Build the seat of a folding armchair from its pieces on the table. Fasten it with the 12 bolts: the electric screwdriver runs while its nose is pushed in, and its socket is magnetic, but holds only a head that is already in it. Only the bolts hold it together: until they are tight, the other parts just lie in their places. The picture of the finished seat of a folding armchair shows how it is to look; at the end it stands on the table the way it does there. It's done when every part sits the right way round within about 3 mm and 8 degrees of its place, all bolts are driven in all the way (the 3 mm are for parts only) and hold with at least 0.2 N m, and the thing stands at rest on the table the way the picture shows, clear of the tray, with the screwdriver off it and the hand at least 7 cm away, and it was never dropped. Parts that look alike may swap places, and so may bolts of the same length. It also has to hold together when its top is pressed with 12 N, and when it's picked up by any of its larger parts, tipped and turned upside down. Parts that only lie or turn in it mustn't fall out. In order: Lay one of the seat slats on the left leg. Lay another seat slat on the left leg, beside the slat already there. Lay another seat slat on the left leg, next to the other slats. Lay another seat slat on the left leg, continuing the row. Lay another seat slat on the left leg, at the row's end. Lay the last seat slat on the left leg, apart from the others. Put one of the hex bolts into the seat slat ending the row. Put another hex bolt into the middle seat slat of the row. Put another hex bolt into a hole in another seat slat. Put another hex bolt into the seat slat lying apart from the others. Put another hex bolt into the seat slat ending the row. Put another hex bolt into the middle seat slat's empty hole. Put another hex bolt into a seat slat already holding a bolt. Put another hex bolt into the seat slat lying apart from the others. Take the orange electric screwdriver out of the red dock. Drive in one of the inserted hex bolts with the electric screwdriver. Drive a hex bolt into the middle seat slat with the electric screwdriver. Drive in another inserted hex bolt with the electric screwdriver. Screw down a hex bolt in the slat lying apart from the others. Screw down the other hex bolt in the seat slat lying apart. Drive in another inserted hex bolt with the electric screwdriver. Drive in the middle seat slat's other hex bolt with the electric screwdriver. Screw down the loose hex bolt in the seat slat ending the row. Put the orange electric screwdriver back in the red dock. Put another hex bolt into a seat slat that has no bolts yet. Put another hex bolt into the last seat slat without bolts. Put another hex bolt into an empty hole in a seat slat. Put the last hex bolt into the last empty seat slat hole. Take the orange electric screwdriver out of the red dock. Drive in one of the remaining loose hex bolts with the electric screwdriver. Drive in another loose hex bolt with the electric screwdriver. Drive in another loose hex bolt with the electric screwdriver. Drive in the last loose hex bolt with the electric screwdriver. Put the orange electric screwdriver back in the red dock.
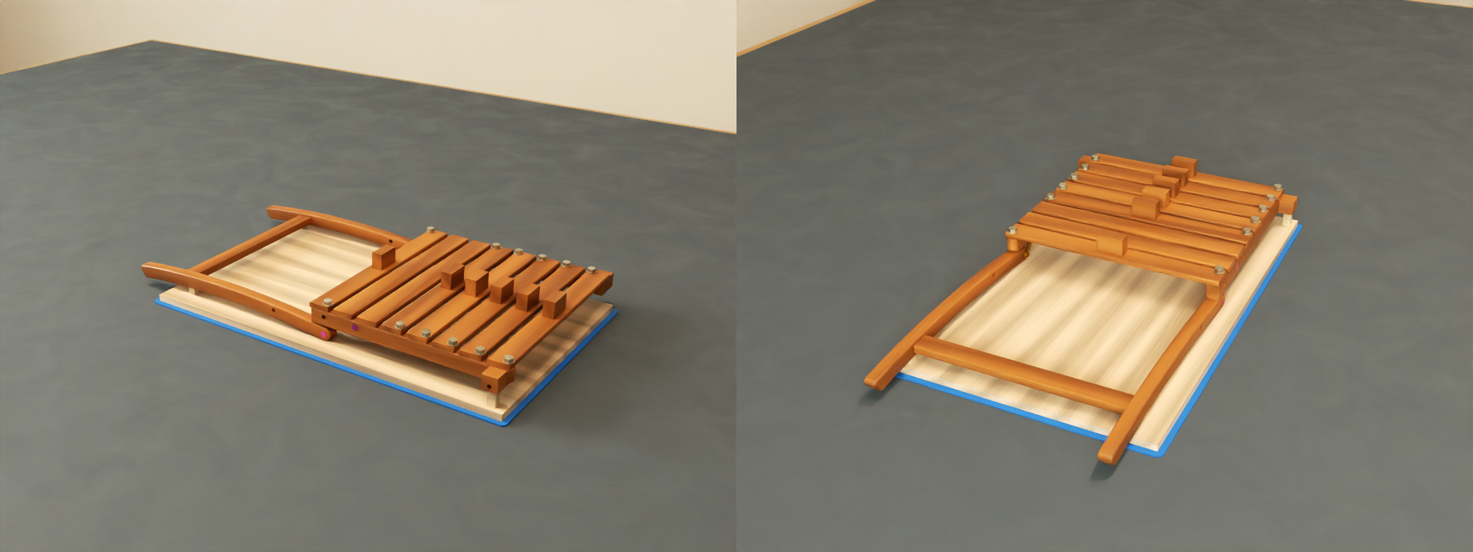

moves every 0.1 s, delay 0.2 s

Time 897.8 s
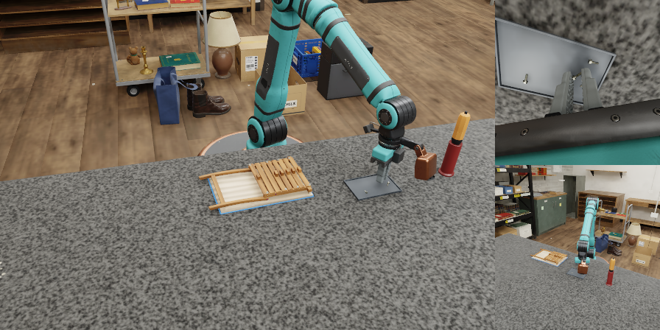C536 R607712518500600500569500573013

R499502500
hold
R500500500
R500500500500500500514
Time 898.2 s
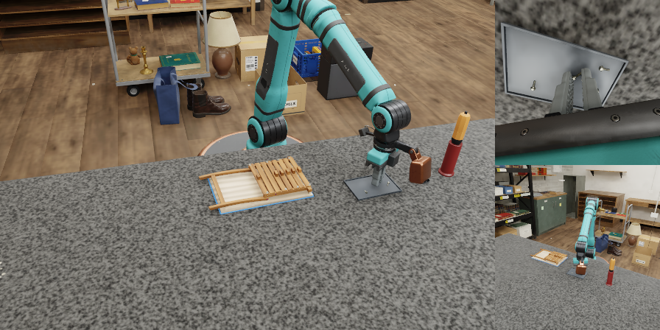C536 R605714517500600500569500573013

R500499500500500500508
hold
hold
hold
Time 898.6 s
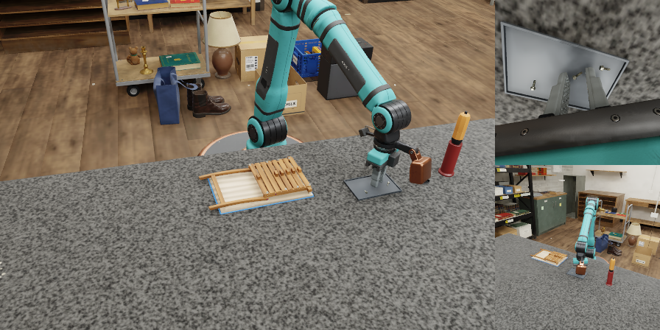C536 R605714517500600500569500573021

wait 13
R500497501
R500492501499497499500
R500485500499491499503
R500483500498483497503
R500487499497475496494
R499492499496469495500
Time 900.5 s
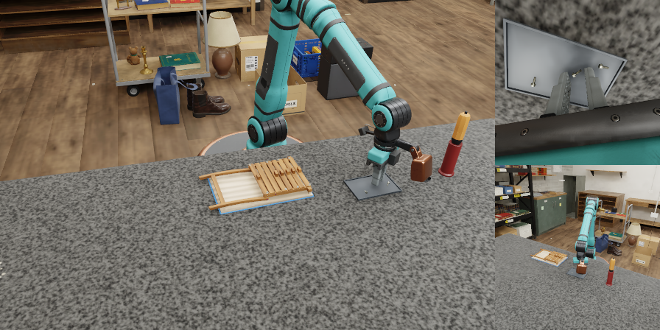C536 R605711517501600499563500577024

R500494499497467494500
R500495500498466494500
R500495500499467493500
R500495500499467493500
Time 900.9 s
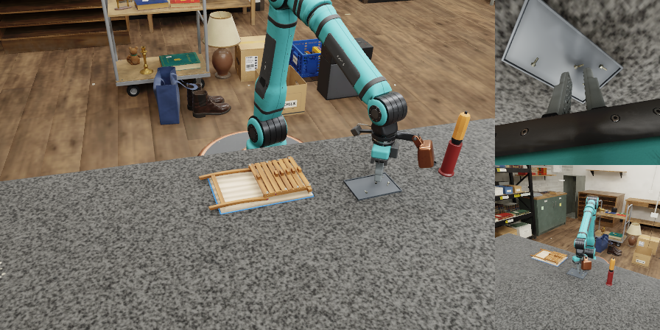C536 R605708517509600497529500596018

R500494500500467493497
R500494501501467494507
R500495502501467494500
R499495502502467494500
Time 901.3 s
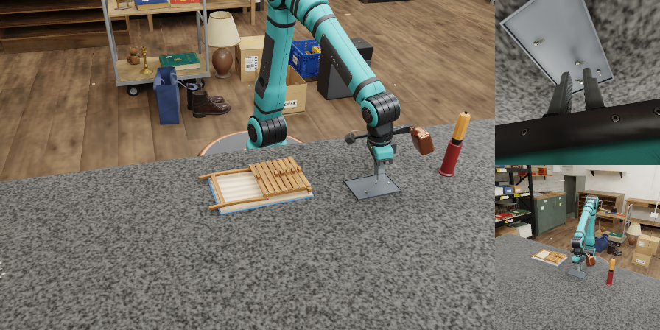C536 R605707517517599501490500600015

R499495502503466494497
R499495501504466495507
R499495502505467495500
R498498502504471496500
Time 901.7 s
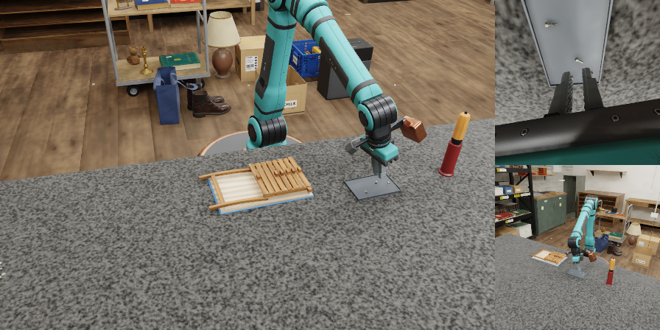C536 R605705517522596514444501583012

R498502502504477497500
R499504502502486499500
hold
R500500501500498500500
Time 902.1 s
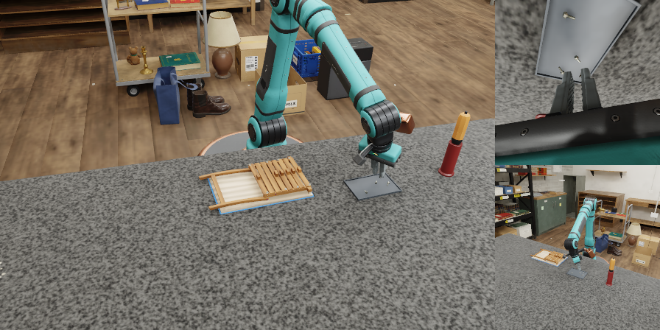C536 R604705517520594526420501560012

hold
hold
hold
hold
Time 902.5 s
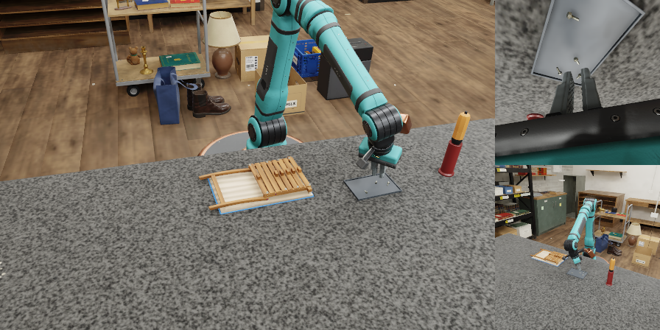C536 R604706518519594528417500555012

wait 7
R500500501504499498500
R500502502509496494500
R499504502513494492500
R498505502515493491500
R499505502515493492500
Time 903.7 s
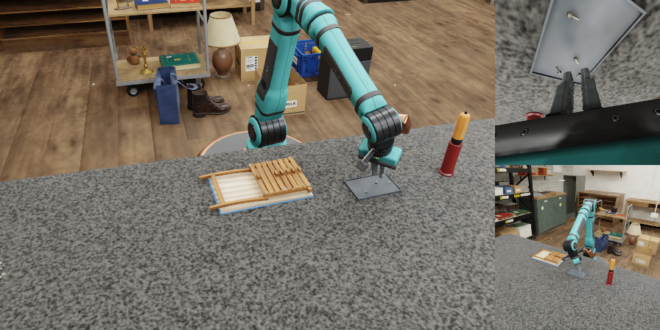C536 R604706518522591535415500553012

R500505502515493492500
R500505502515493492500
R500505502516493493500
R500505502516493493500
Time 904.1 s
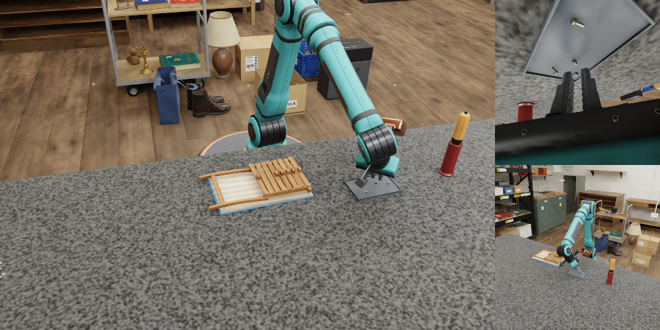C536 R604709518528580554411500545012

R500505502516493494500
R499505502512494495500
R500505501
R500503502
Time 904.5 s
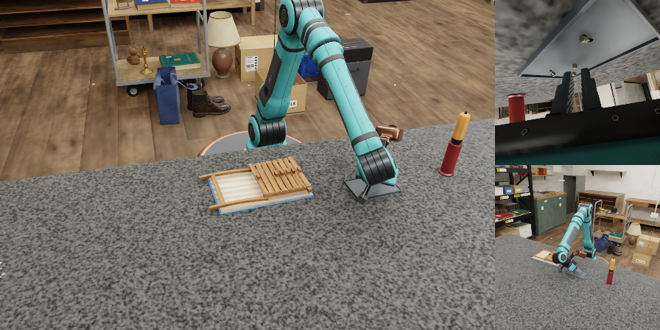C536 R604711519529564571407500537012

R500501502
R500501501
R500501500500500500488
hold
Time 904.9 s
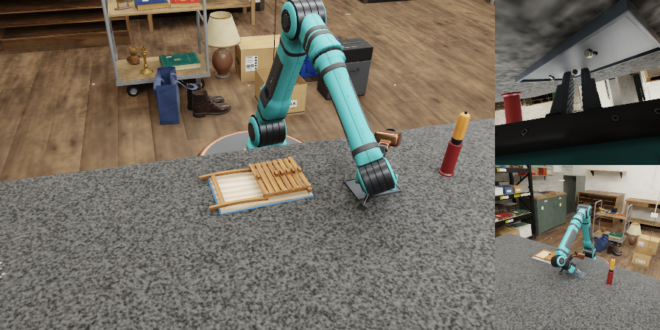C536 R604712519528561574406501535012

R500500501
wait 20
R500499501
R499489501498502501500
R497477500497504501500
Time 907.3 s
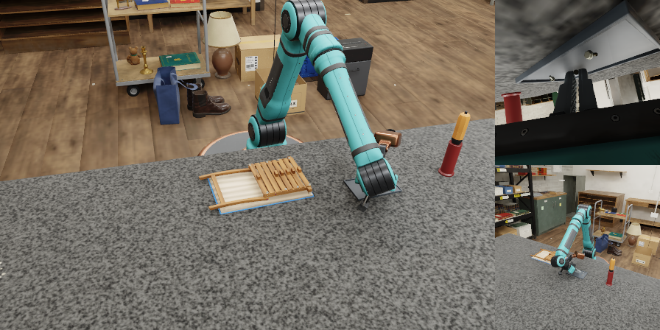C536 R604712519528561574406501535006

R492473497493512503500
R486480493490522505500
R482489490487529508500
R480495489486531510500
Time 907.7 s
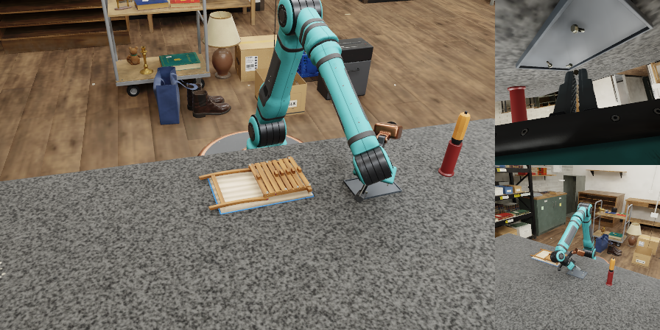C536 R601705517535568565412500548006

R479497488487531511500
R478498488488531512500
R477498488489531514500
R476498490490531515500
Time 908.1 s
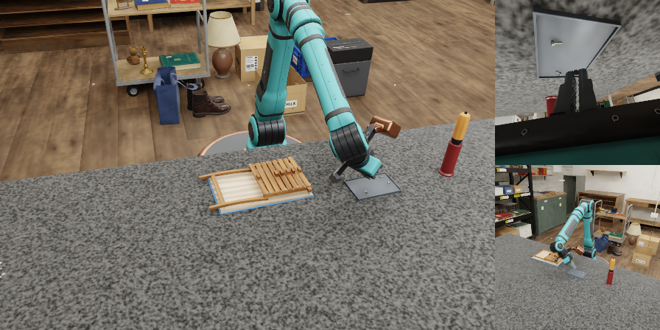C536 R594704513545581536438499579006

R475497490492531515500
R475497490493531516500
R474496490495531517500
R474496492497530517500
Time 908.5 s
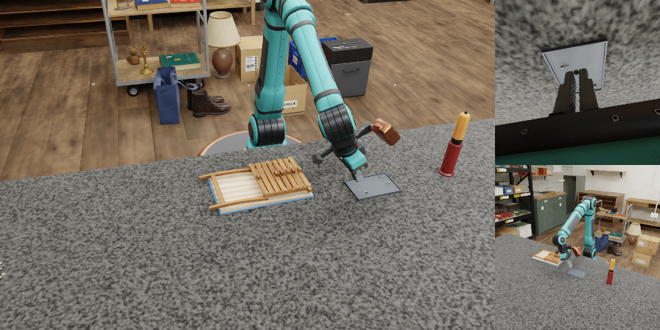C536 R584703509537592510474499597006

R473496493499530517500
R473497493501531517500
R473497494503531517500
R473497495504531517500
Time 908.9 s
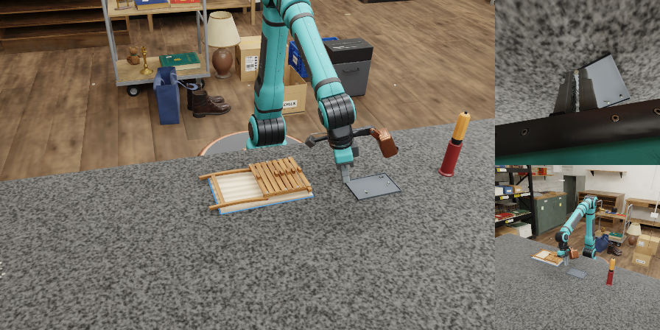C536 R574702505518598498514499599006

R473497496506530517500
R473496496507530516500
R473495496509530515500
R473495498511531514500
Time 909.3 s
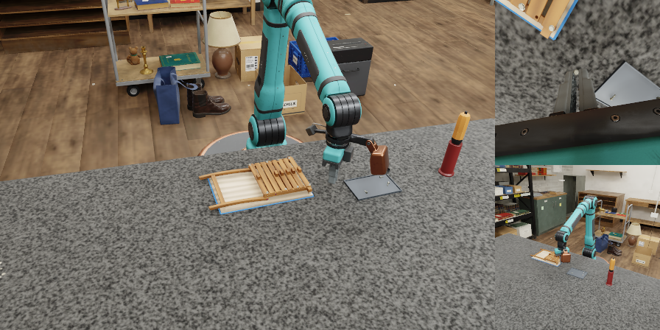C536 R564701503497600503552500585006

R475495498513531512500
R476495498514531511500
R476496499515530510500
R478497500515529509500
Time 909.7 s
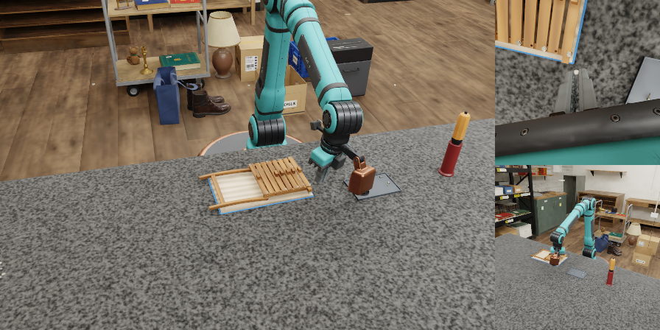C536 R555700502486597521582499558006

R483505500512523506500
R490514500509516504500
R496514501
R499508501502503501500
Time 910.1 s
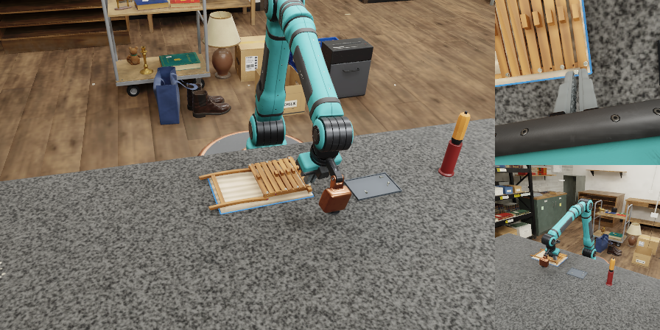C536 R548702502488591541596500530006

hold
hold
hold
R501499501
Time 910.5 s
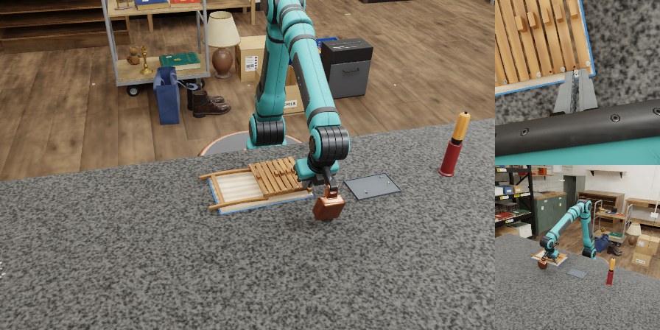C536 R548704502488590543596500527006

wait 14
R498500503
R496502506
R496503507
R497502506
R499501504
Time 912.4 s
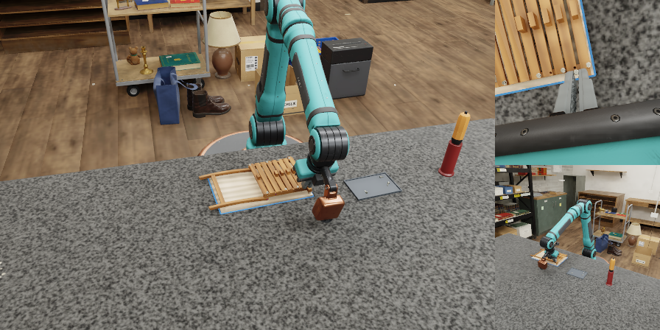C536 R547705503488590543596500527006

hold
R500500501
R499500500
R500500500
